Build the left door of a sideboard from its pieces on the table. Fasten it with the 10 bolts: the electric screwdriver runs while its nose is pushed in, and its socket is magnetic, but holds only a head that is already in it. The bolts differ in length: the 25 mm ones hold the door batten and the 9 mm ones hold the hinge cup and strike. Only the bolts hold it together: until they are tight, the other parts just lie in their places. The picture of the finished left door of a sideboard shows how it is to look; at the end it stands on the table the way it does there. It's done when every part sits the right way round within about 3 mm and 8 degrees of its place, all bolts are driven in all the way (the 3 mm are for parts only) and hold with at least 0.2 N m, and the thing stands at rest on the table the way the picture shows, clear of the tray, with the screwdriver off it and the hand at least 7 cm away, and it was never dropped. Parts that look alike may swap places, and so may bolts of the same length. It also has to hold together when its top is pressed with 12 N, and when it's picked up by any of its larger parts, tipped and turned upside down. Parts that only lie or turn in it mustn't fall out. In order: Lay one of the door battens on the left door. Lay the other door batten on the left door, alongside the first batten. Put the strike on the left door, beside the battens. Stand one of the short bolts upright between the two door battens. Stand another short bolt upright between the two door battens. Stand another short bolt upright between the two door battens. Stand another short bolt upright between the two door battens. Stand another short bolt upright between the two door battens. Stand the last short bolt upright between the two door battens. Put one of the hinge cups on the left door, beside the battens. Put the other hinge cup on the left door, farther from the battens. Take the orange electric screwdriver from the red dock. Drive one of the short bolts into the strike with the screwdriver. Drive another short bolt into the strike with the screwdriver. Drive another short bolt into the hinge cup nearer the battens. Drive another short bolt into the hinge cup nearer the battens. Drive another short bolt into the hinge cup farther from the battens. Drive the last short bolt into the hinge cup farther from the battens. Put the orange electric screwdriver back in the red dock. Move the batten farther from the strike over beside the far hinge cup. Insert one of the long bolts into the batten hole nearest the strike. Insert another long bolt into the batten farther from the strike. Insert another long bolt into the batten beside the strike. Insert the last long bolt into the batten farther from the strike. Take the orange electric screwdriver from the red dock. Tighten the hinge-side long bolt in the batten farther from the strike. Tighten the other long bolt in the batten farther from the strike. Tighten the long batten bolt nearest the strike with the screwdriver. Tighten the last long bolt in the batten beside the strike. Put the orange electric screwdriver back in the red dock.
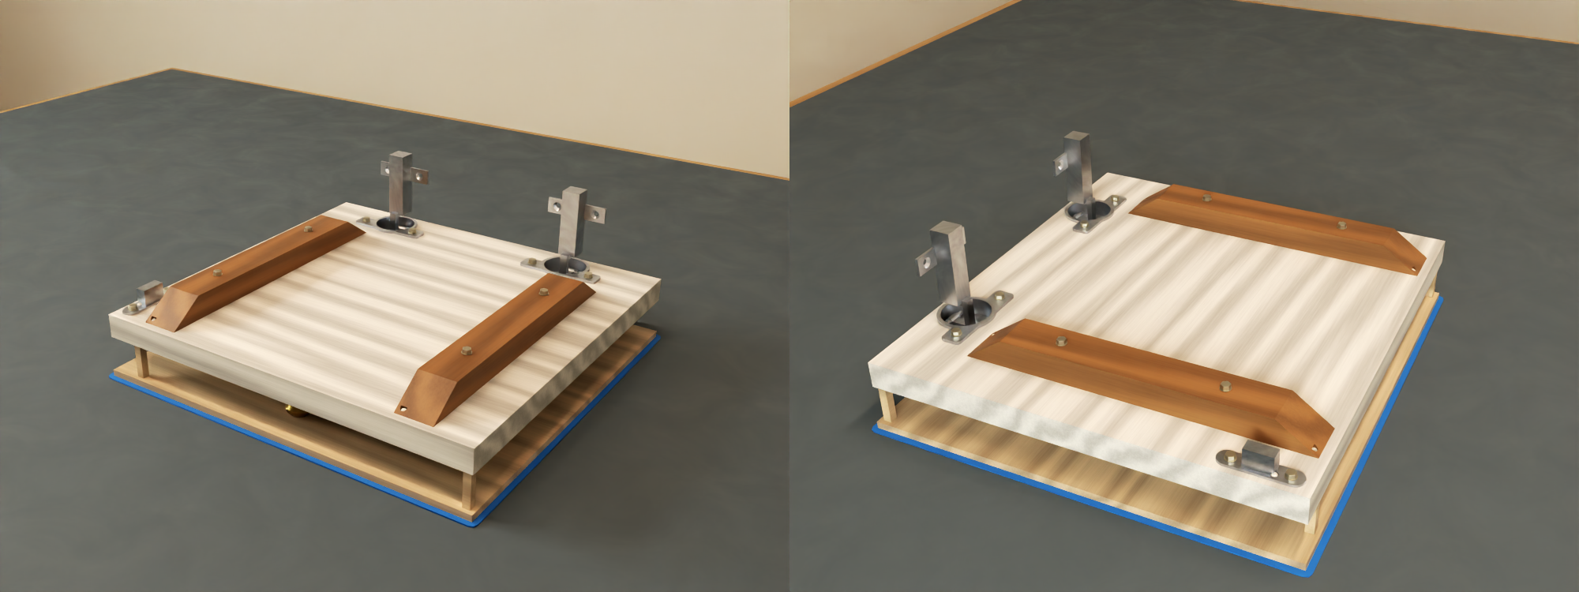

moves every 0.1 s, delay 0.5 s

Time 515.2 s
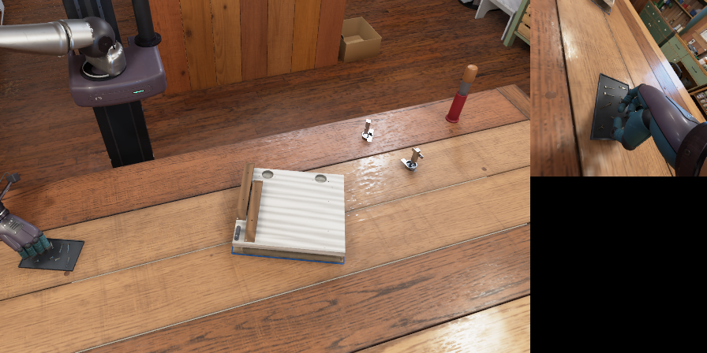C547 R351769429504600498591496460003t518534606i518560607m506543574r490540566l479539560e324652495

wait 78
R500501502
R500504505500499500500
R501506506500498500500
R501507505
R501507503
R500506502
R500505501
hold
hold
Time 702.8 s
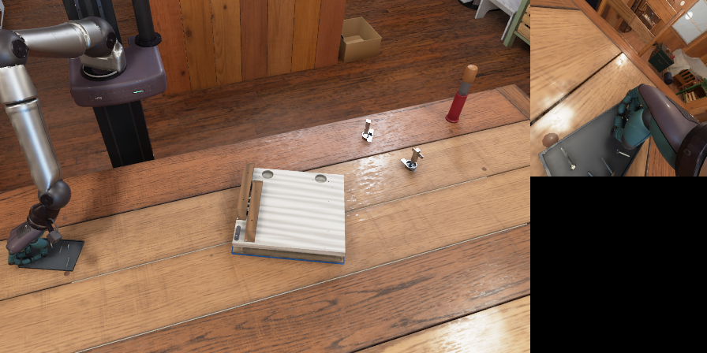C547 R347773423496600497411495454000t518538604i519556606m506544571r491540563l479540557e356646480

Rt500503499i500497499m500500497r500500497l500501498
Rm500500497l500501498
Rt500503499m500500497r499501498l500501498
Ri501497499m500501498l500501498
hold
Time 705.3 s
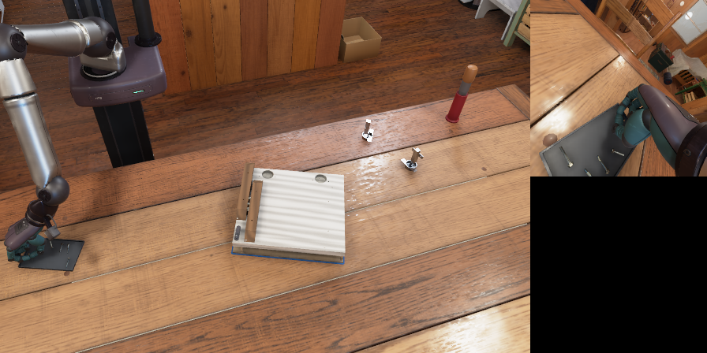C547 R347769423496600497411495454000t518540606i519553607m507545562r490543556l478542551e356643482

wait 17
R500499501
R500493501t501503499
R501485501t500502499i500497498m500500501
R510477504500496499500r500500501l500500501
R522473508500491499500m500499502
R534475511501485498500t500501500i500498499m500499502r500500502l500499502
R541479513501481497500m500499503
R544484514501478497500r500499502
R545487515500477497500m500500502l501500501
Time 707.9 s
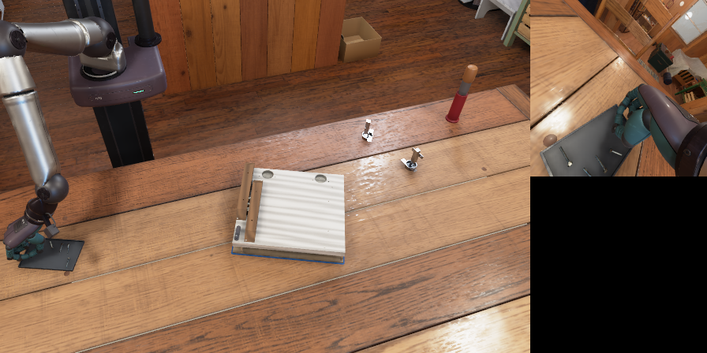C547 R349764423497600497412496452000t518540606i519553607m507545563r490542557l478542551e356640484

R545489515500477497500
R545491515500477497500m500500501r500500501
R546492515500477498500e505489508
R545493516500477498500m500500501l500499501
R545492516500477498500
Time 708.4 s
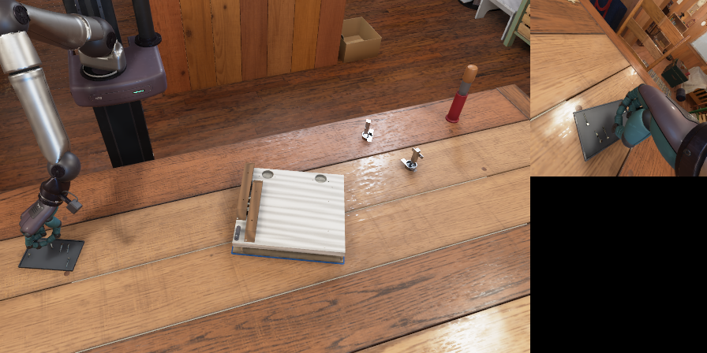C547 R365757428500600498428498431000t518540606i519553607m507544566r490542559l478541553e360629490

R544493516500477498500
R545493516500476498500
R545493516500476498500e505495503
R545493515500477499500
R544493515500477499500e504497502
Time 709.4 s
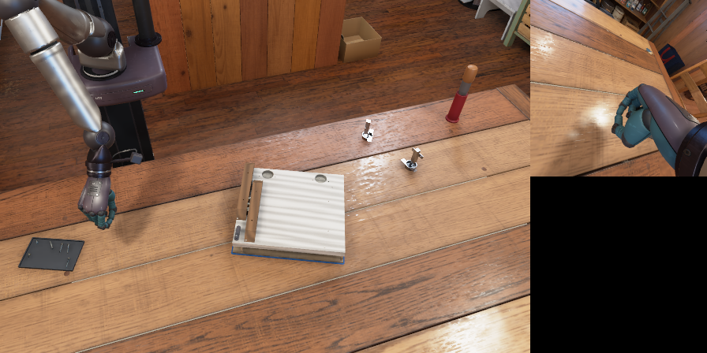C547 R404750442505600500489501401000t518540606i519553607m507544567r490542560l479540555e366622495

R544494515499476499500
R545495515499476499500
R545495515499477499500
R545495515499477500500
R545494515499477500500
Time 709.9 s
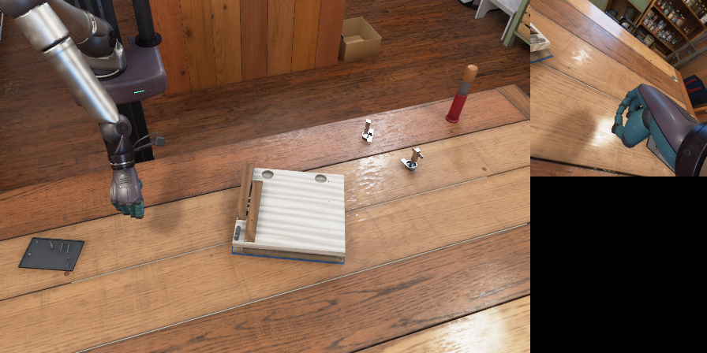C547 R424748449506600502524501403000t518540606i519553607m507544567r490542560l479540555e371621495

R545495514499477500500
R544496514499477499500
R543498513498477499500
R543498513498477499500
R544498513498477499500
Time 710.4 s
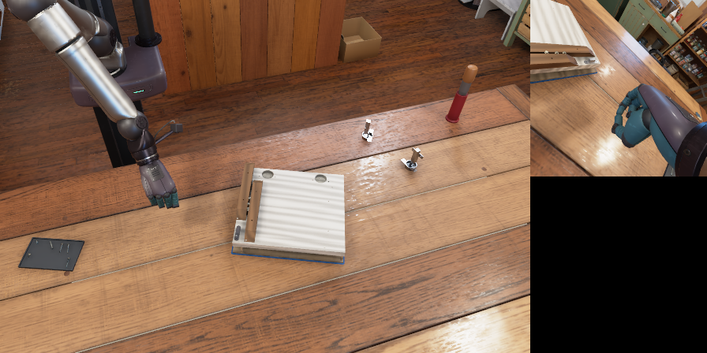C547 R446746456505600503559499419000t518540606i519553607m507544567r490542560l479540555e378621494

R544497513498477500500
R544498514498477500500
R543498515498477500500
R542500515498477499500
R541503515498477499500
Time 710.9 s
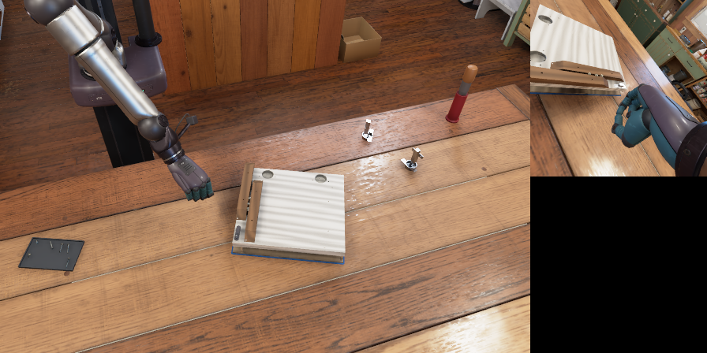C547 R463745461504600502581498442000t518540606i519553607m507544567r490542560l479540555e387623493

R538507513498479499500e525518494
R536511512498481499500
R527515510499487499500
R517518507499493499500
R508518504
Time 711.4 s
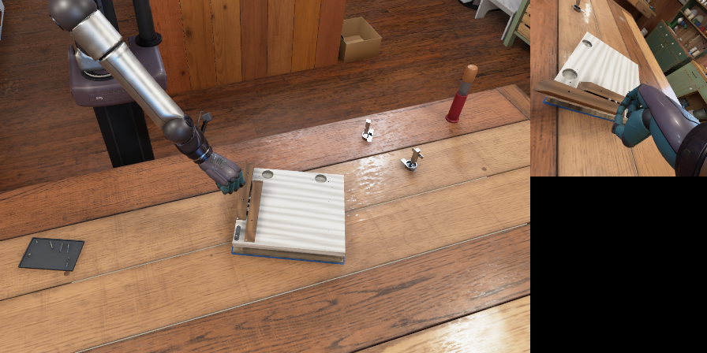C547 R482745467504600500596497473000t518540606i519553607m507544567r490542560l479540555e399628492

R503517501
R500512500500500500500
R499506500
hold
hold
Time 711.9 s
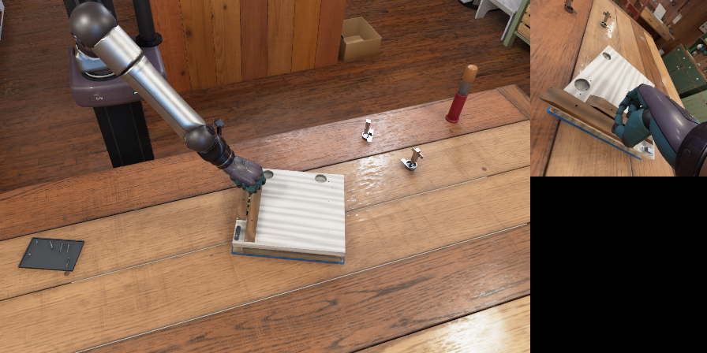C547 R493752471504600499600496491000t518540606i519553607m507544567r490542560l479540555e407636489

hold
hold
hold
hold
hold
hold
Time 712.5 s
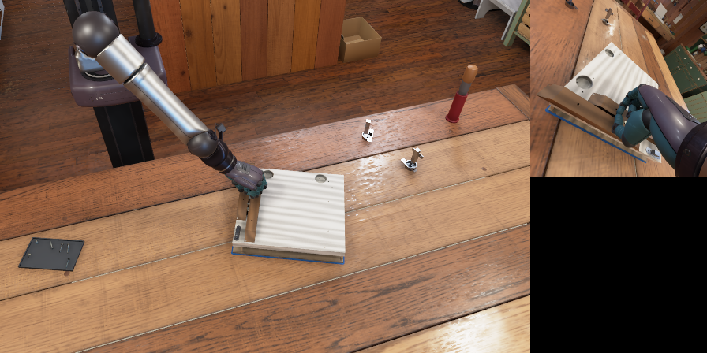C547 R494755471504600499600496491000t518540606i519553607m507544567r490542560l479540555e408639487

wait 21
R498500501
R497501502
hold
hold
hold
R499500501
R499501501
R499501501
hold
hold
Ri500499500
Rt500499500i500501500
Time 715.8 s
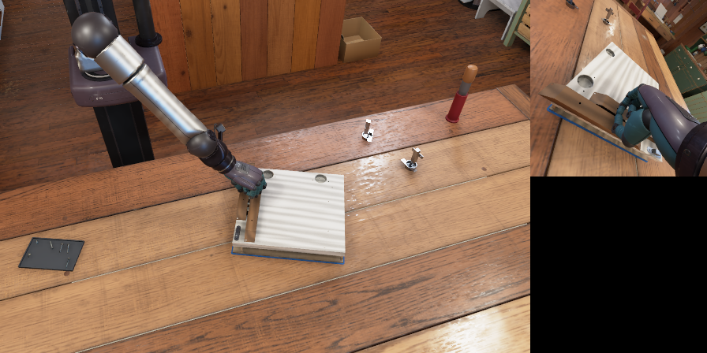C547 R493756471504600499600496491000t518540606i519553607m507544567r490542560l479540555e407639487

Rt500498500i500502500
Rt500499500i500501500
R499499501t500497500i500504500m500500502r500500502l500500502
hold
Rl500500501
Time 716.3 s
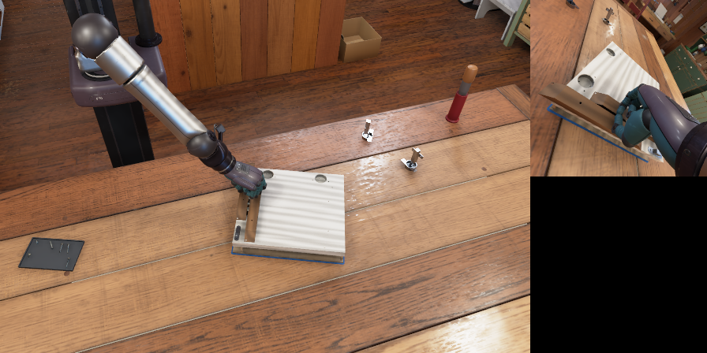C547 R493756471504600499600496491000t518540606i519553608m507544567r490542560l479540555e407639486

Rt500498500i499502500
R499498501t500498500i499502500
Rt500498500m500500501r500499501l500500501
Rm500500502r500500502
Rt500499500m500499503r500500502l500500502
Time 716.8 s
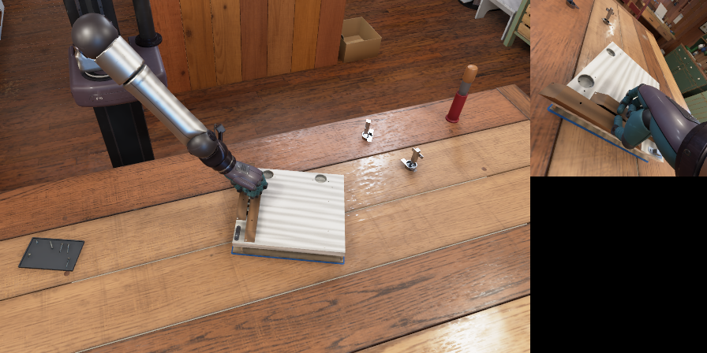C547 R493756471504600499600496491000t518537606i519558607m507544569r490542562l478540556e407639486

R499498501m500500503r500500502
R499496500
R499493500m499500502r500499502l501499502
R499490500
R499488499m500500501
R499486496
R499487496
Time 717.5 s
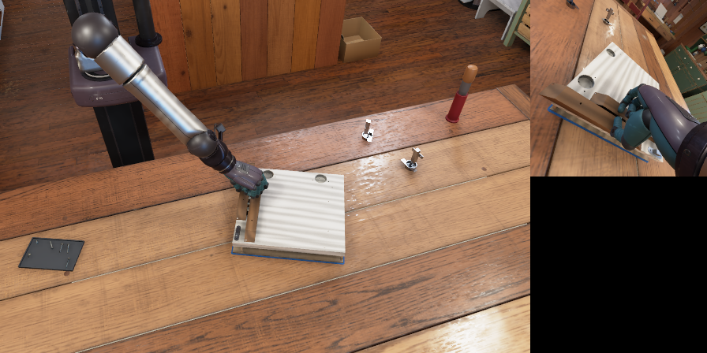C547 R493756472504600499600496491002t518535606i518560608m507543573r490541564l478540558e407639487

R499489497
R499492500
hold
hold
hold
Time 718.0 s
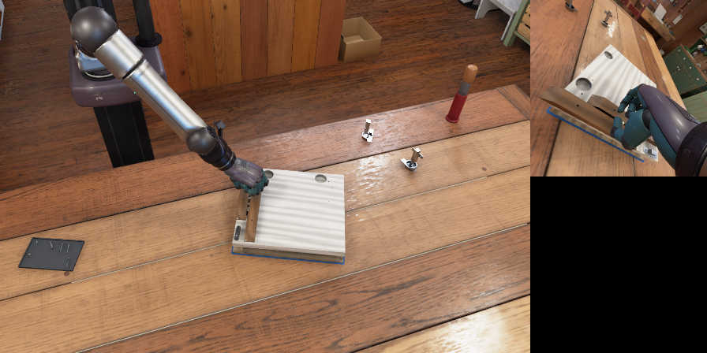C547 R493751470504600499600496491002t518534606i518560608m507543574r490540566l479539560e407635489

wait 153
R499497500
R499491500
R496483500t500498500i500502500
R485477498
R471475494500499501500t500496500i500504500
R455480489500499502500
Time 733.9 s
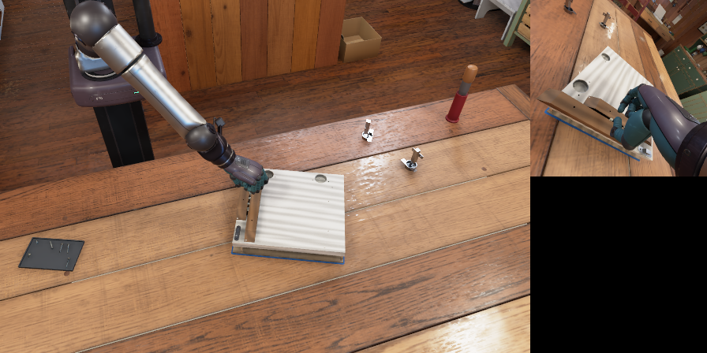C547 R493749470504600499600496491002t518534606i518560608m507543574r490540566l479539560e407634490

R445487486501499503500t499495501i499505500
R438494482502499503500i499503500
R436499480502499503500t499495500i499504500e463493498
R435502480502499503500t500497500
R435503482t500496500i500504500
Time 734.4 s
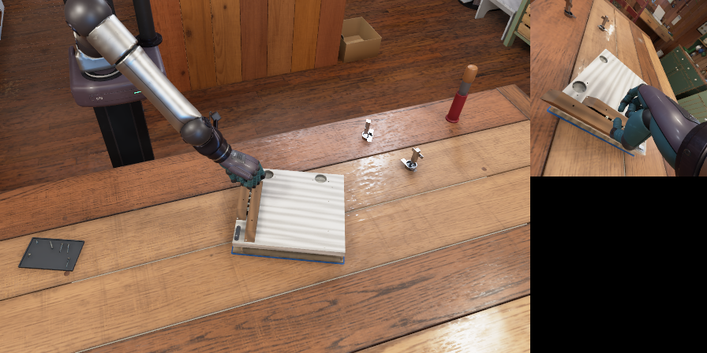C547 R488742469503600499600496492007t518532606i518563608m507543574r490540566l479539560e400626493

R434504483501498501500
R434503483501498501500t499496500i499504500
R435504483502498500500
R436504483502498500500t499496500i499504500e466504501
R435505482t500497500
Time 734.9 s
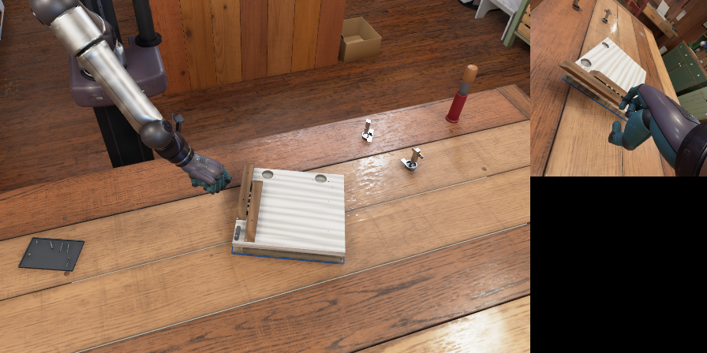C547 R461740460499600501600501493015t517526606i517568608m507543574r490540566l479539560e383623492

R435505482501498499500t500496500i500504500
R434506482501498499500i500502500
R434507482500498498500t500496501i500503500
R434508482500498498500
R435508482500497498500t499496503i499504503
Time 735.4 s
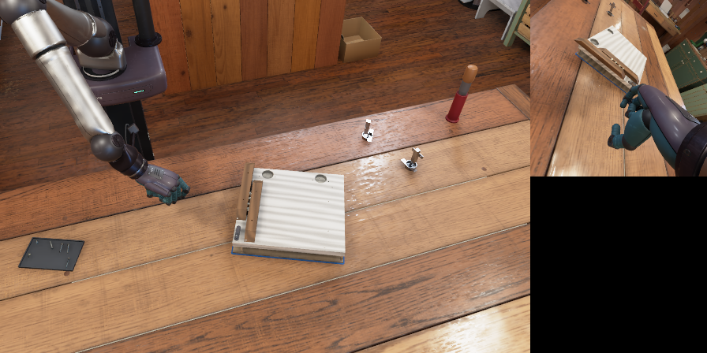C547 R433742452499600503600501496023t516520606i516574608m507543574r490540566l479539560e366624492

R435509481500497498500t499498502
R435511481500498497500t499497503i499503504
R435511481499498496500t500498503e472524498
R435511482499498496500t500497505i500502504
R436512483498497496500i500502503
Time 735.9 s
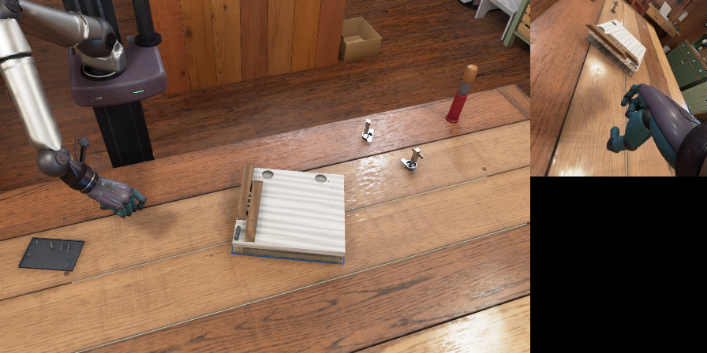C547 R402745443501600503600499499031t516515608i516579608m507543574r490540566l479539560e350630493

R437514484498497496500i500502504
R439517485498498496500t500499502i500501502
R443520487498498496500
R456523490
R470524493
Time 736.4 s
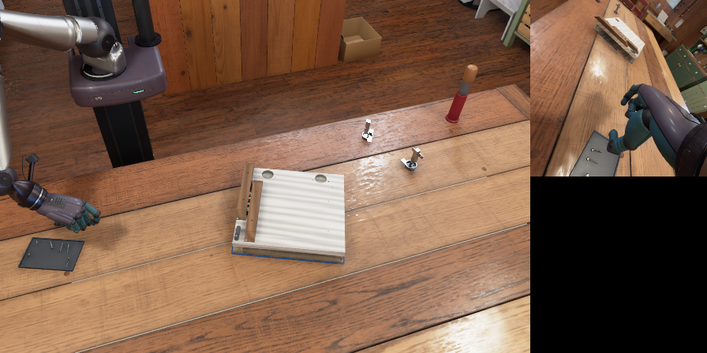C547 R377750435506600503600494503037t515511613i515583614m507543574r490540566l479539560e337641492

R485522496
R494518499499500500500
R499511501
hold
R500501501500500500500
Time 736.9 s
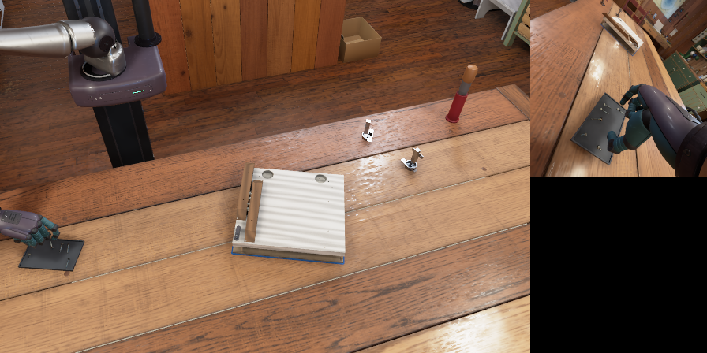C547 R352759428512599501599488506039t515510616i515584616m507543574r490540566l479539560e328657490

hold
hold
R501499501
hold
hold
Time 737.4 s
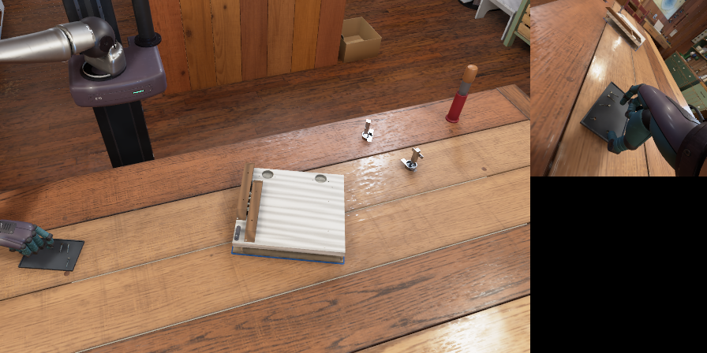C547 R350764427512599500599488506039t515510616i515584616m507543574r490540566l479539560e327661489

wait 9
R502503500
R503508500
R503510500
R502508500
R503504500
R505501500
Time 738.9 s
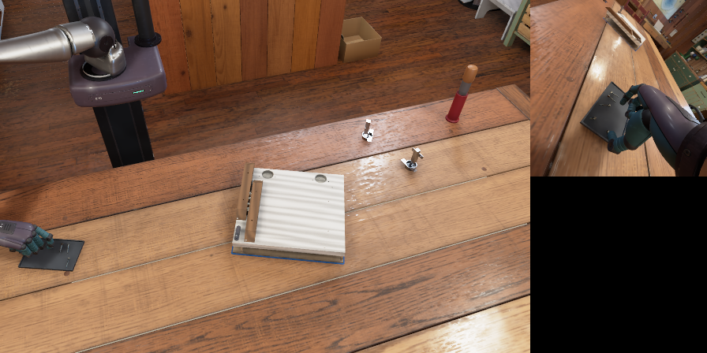C547 R351765427512599501599488506039t515510616i515584616m507543574r490540566l479539560e327661489

R507500500
R508499500
R508499499
R507499499
R507499499
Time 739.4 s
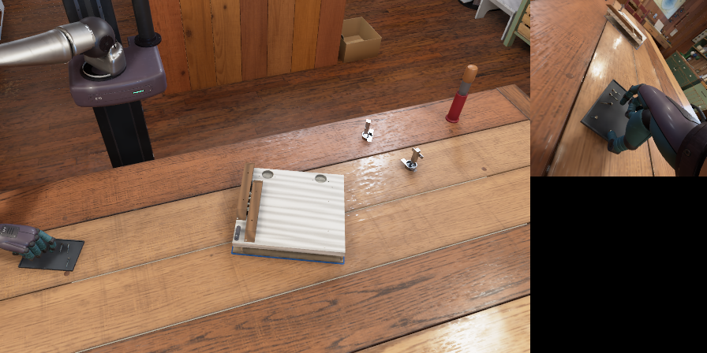C547 R352768427512599501599488506039t515510616i515584616m507543574r490540566l479539560e328664488

R506498500
R504495500
R501491501t500502497i500496494
R500487501t501512491i501488491
R499485502
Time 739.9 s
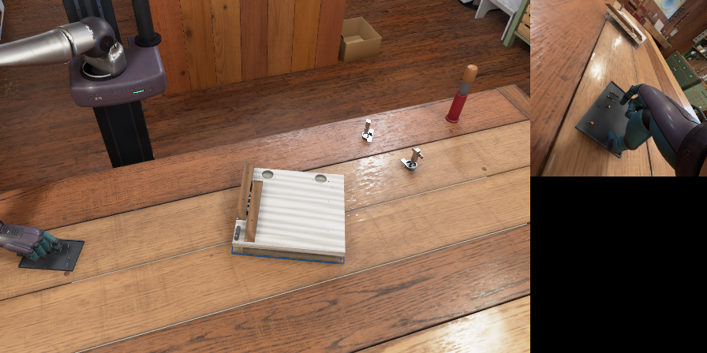C547 R355768426512599501599488506039t515510616i515584616m507543574r490540566l479539560e329664487

R500489502t501509494i502491497
Rt501505497
Rt500501499i501493499m500500499r500500499l500500499
Rt500507497i502488495m500500497r500500497l500500498
Rt501515495i503483491l500500497
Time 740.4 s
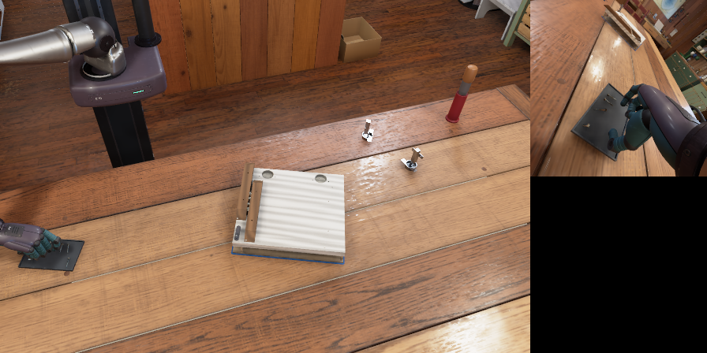C547 R355764426512599501599488506024t516519609i516574608m507543574r490540566l479539560e329661488

Rt500500501i499504501m500500501r500500501l500500501
hold
Rl500500502
hold
hold
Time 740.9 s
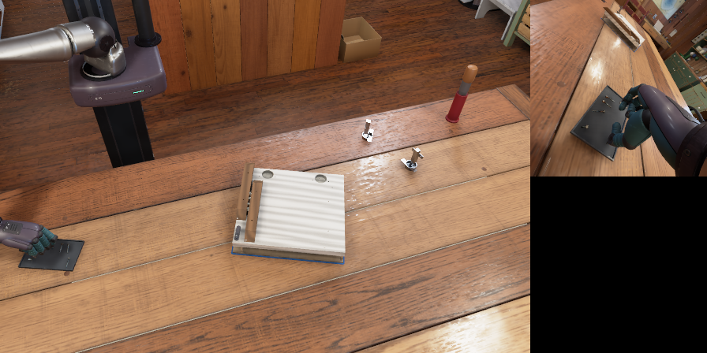C547 R355763426512599501599488506007t517529604i519559603m507543572r490540564l479539558e329660488

Ri500501500
hold
hold
hold
hold
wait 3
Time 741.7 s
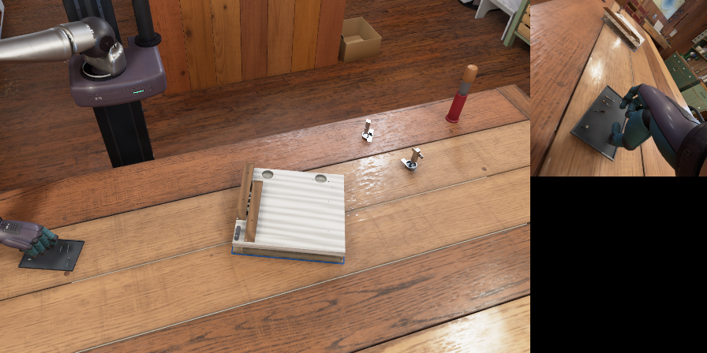C547 R355763426512599501599488506017t517524607i517570607m507543574r490540566l479539560e329660488

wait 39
R500496501500501501500
R500489500501501501500
R499483500504503501500t500501500i500499500
R500483499509506502500t501504499i501496499m500500499r500500499l500501499
R500487498513510504500t501508498i501493498m500500497r500500497l501500497
R500492498516513505500t501512496i502490496l501500497
R500494498518514505500t501508498i501493498m500500497r500500497l501500497
R500495499518514505500t500495501i499504502m500500502r500500502l500500502
R500495498518514506500t500493503r500500502
R499496498518514506500
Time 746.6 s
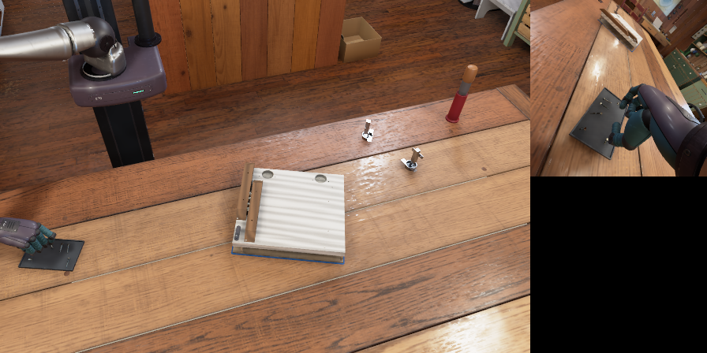C547 R355758426511599506599489500014t517526606i518567607m507543574r490540565l479539559e331657488

R499497498517515506500i500501501m500500502r500500502
R499498498517515507500
R499498499517515507500t500501500i500499500r500500501
R500498499517515508500i500499500
R499498498516515508500
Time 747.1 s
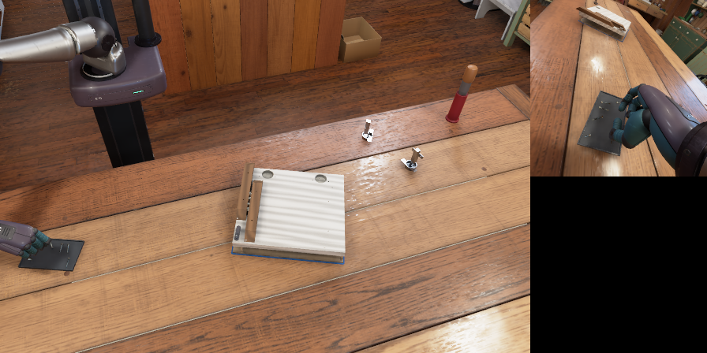C547 R354756426506594533597502476011t518529606i517566607m507543573r490540565l479539559e337658483

R499499498516515508500t500504499i501496499m500500498r500500499l500500499
R499500498515515508500t500506497i501494497m500500497r500500497l500500497
R498500499515516509500t500509496i501491496m500500497
R499499499515516509500t500505498i500496498m500500497r500500497
R499500500515516509500t500496502i499504502m500500502r500500502l500500502
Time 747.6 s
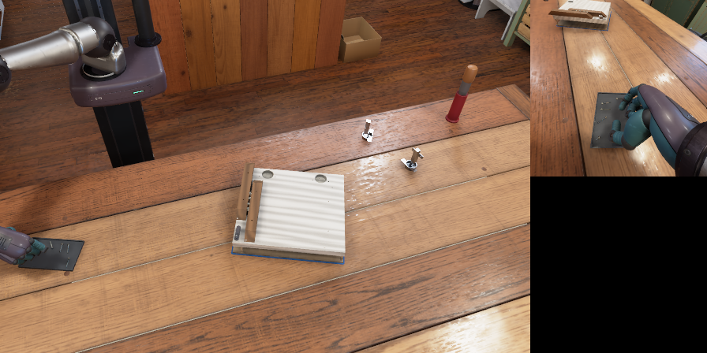C547 R354755425506585553589519459011t518529607i518566608m507543575r490540566l479539559e342662480

R499500499515516509500i499505503
R498500500514516510500
R498500500514516510500t500499501l500500501
R498500501513516510500l500500501
R498500500513516510500t500501500i500499500
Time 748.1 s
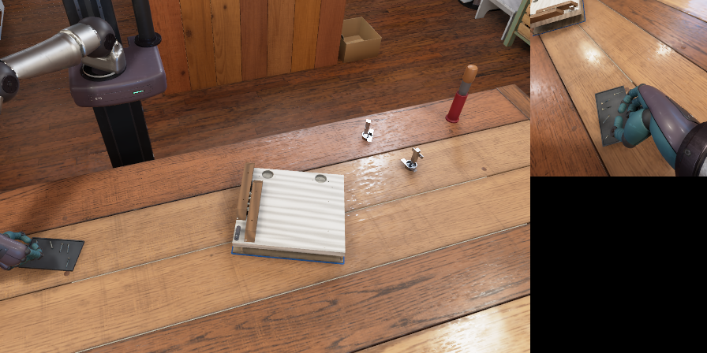C547 R353754425511570570572543445000t518536604i519559605m507543571r491540563l479539557e346666477

R498500500513516511500
R498501500513516511500
R498501501512517511500
R498500501512517511500t500501500i500499500
R498500501512517512500t500503499i500497499m500500499r500500499l500500499
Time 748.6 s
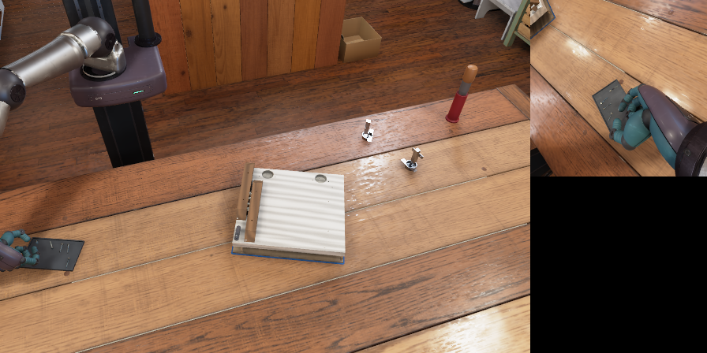C547 R352754425521557580550564441006t518532606i518563607m507543574r490540566l479539559e349670475

R498501501511516512500t500506498i501495498m500500497r500500497l501500497
R498501501511516512500t500500501i500500501m499500501r500500501l501500500
R498500501511517512500t500498501l500500501
R498500501510517512500m500500502r500500502
R497500502510517513500
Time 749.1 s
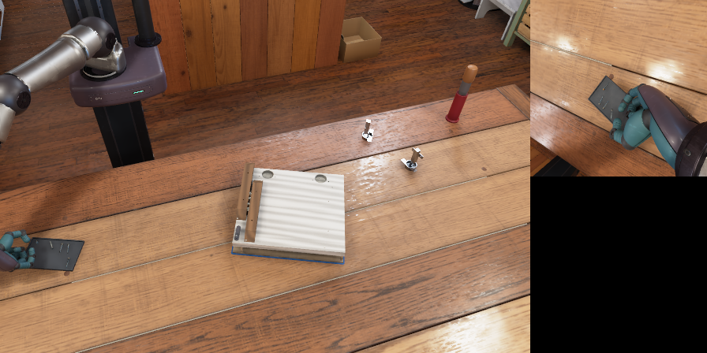C547 R352754425533546582522581446004t518533606i518561607m507543573r490540566l479539559e351673474

R497500502509517513500
R498500502509517513500t500501500
R498500502509517513500
R499500502509517514500
R498500502508517514500
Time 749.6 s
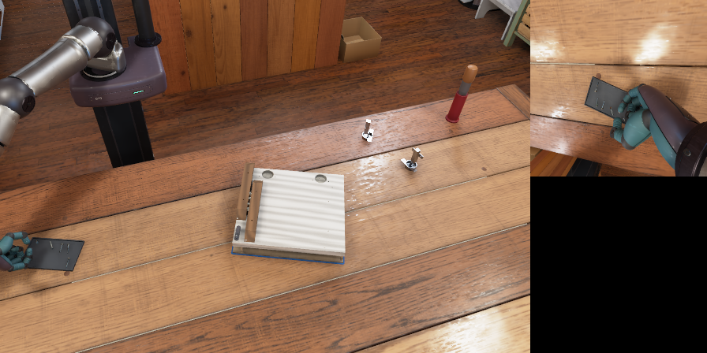C547 R351755425545541579494590457004t518533606i518561608m506543574r491540566l479539559e353673474

R498499502507518514500i500499500
R498499502507518514500
R499499502507517514500
R499500502507517515500
R499500502506517515500
